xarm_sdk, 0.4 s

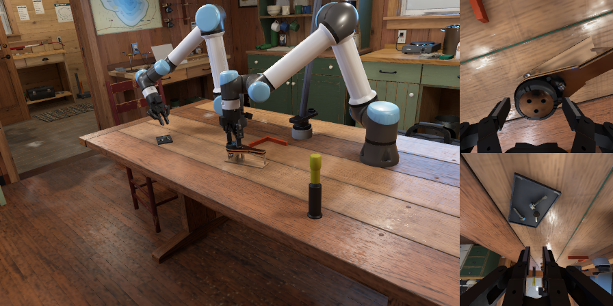R 429 -564 106, 7 63 -77, -99 11 0, 20. L 415 -61 93, 1 1 -100, 29 96 1, 80. Camera 1416 995 641, -63 -68 -38, -71 70 -8
right.set_servo_cartesian([429.2, -564.0, 106.3, -179.7, 39.5, -96.1])
right.set_gripper_position(201)
left.set_servo_cartesian([415.4, -60.8, 93.5, 179.6, 0.2, 162.9])
left.set_gripper_position(800)

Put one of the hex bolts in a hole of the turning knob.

right.set_servo_cartesian([428.7, -564.0, 96.2, -179.7, 39.5, -96.1])
left.set_servo_cartesian([415.4, -60.8, 101.5, 179.6, 0.2, 162.9])
left.set_gripper_position(801)
